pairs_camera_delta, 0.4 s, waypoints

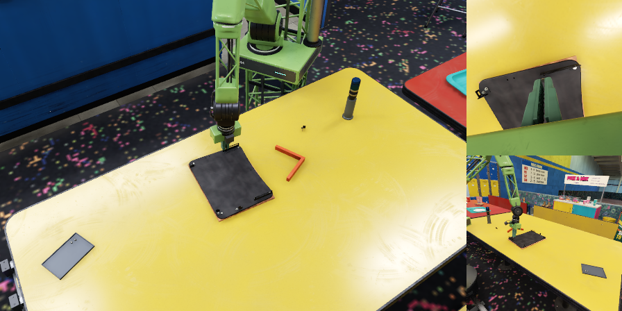R -33 -28 1616, -4 57 82, 91 -33 27, 5. Base. Camera 1971, -3 -68 -73

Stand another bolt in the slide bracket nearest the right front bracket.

position x=+0 y=+4 z=+4 grip=-5 | base forward=+0 left=+0 turn_left=+0.0
